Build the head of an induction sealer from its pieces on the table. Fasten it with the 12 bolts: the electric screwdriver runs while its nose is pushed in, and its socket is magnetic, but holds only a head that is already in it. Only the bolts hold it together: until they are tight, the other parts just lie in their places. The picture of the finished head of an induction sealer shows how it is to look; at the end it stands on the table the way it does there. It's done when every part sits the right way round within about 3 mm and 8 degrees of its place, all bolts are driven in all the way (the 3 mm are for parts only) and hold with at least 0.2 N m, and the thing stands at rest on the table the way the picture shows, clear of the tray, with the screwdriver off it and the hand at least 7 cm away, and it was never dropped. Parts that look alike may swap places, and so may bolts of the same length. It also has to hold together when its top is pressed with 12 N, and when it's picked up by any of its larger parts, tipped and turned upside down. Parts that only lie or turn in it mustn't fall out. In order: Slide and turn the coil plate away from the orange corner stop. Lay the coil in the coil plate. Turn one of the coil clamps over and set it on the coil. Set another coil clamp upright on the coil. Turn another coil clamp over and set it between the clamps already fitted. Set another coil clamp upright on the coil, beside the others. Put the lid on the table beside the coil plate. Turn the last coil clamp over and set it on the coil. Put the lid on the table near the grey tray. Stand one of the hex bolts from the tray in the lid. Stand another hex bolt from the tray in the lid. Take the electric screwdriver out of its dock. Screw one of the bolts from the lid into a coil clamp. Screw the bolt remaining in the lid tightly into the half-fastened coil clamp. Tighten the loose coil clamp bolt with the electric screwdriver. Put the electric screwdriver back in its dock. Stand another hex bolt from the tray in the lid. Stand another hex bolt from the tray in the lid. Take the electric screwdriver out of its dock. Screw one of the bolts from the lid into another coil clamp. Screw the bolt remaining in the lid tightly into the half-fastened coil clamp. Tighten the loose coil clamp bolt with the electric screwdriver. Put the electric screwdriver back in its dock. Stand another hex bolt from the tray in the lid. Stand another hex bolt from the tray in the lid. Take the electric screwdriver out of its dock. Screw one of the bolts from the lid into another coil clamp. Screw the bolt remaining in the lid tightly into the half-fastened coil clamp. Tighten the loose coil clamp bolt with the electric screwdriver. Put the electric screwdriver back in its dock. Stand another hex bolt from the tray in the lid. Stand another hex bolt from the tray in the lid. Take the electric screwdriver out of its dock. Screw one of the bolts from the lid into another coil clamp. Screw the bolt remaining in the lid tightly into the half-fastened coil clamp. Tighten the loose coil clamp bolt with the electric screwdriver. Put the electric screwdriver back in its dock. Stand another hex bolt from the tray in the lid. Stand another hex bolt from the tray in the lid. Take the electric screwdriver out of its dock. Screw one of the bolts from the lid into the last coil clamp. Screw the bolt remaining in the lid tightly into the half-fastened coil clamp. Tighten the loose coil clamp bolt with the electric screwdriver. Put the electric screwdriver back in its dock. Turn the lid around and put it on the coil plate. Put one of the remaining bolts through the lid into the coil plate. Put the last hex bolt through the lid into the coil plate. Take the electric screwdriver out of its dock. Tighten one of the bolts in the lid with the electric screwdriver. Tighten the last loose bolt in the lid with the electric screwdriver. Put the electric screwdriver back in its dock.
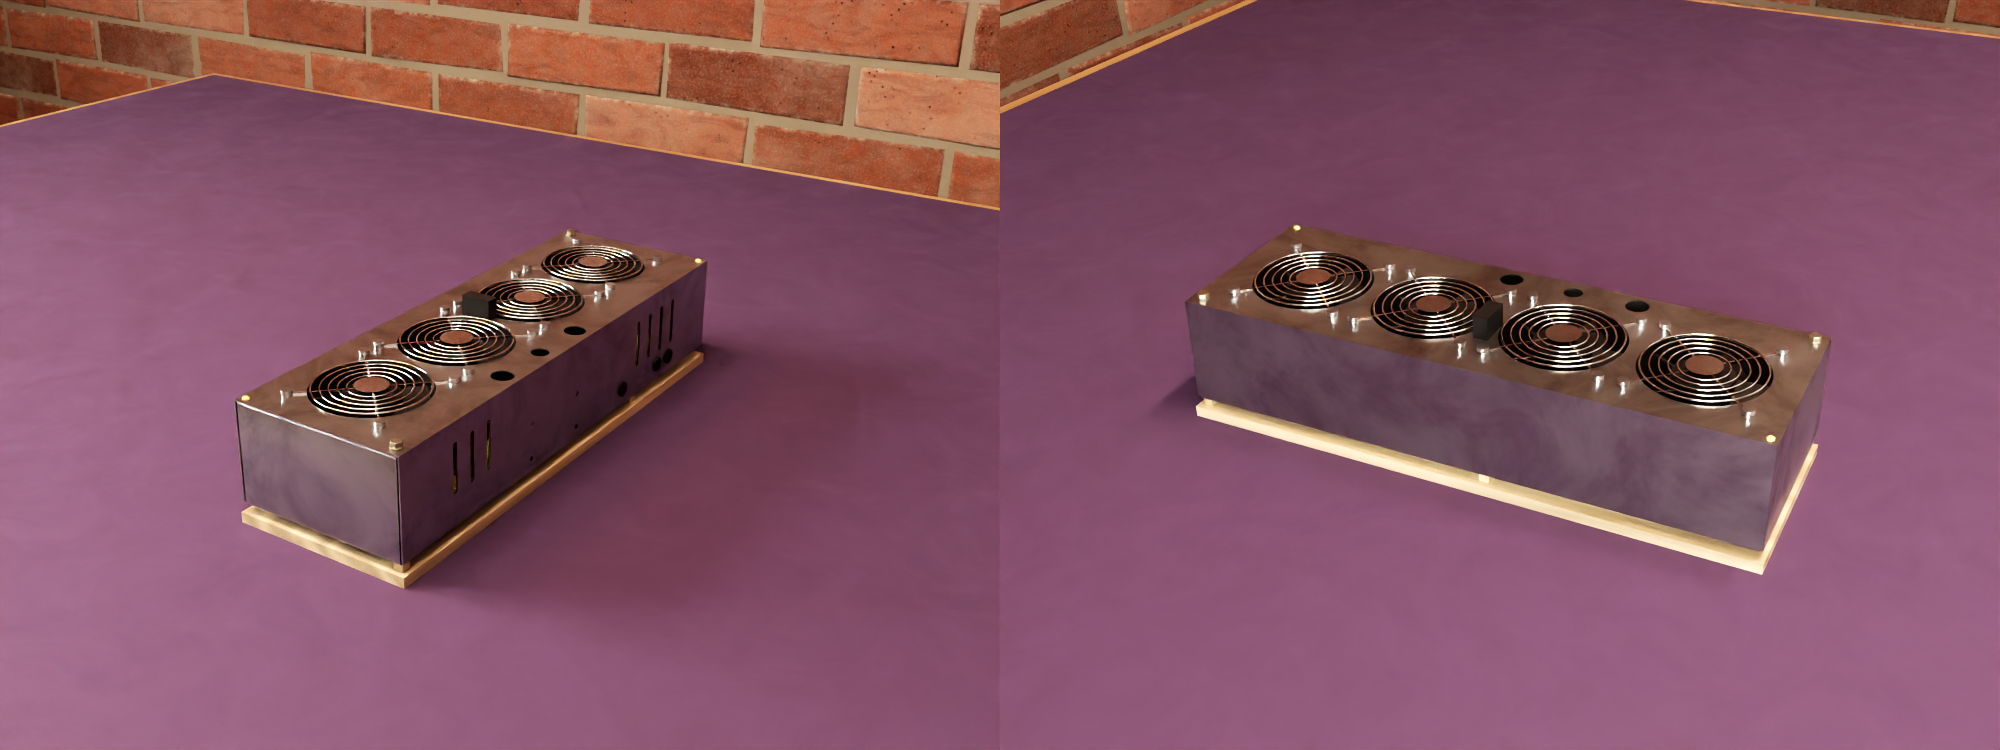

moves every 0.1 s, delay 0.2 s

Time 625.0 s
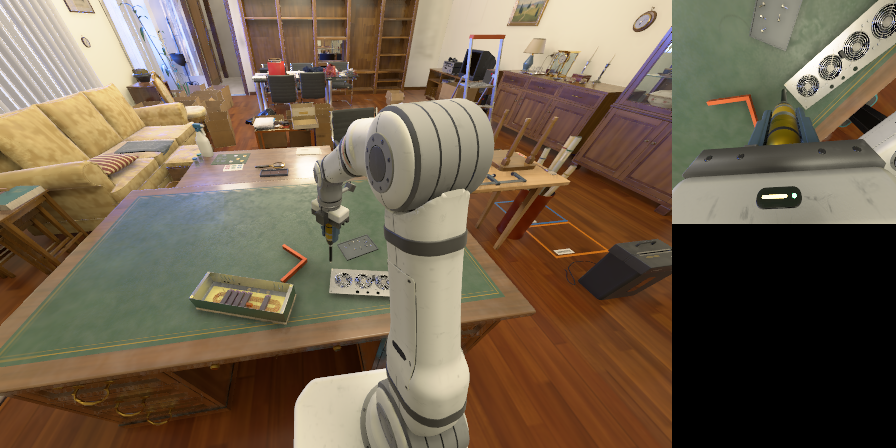C542 R492630381499600496580499440033e522527303

R452495479500486501500
R453495478500487501500
R455495476499487501500
R457495472499487500500
R459495470500487500500
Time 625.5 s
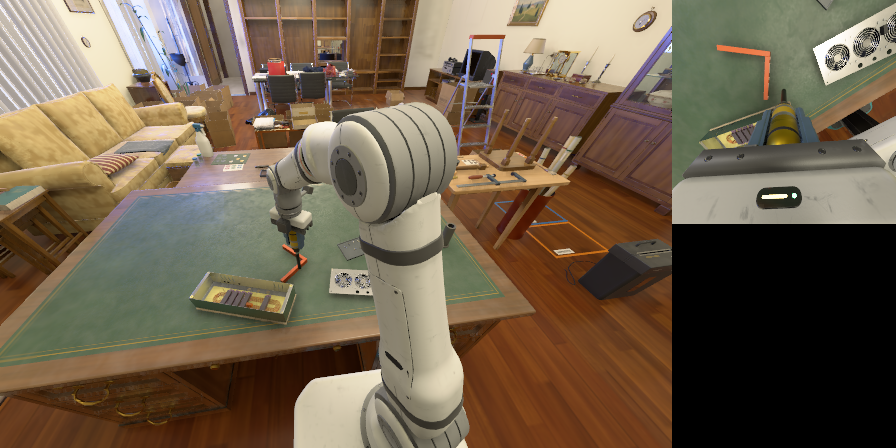C542 R465628369500600496592499462033e513527300

R464496472500489501500
R472496477500491501500
R481496484500493501500
R488497489500496500500
R495498495
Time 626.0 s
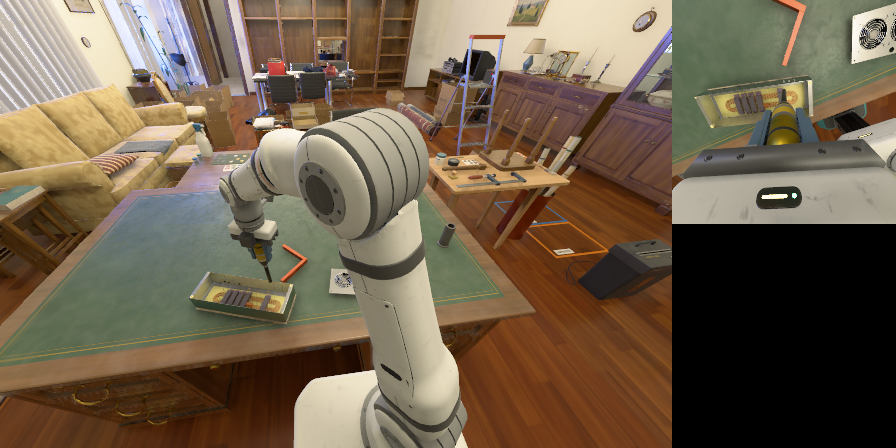C542 R443626353500600496599499484033e506528295

hold
hold
hold
R500499500
hold
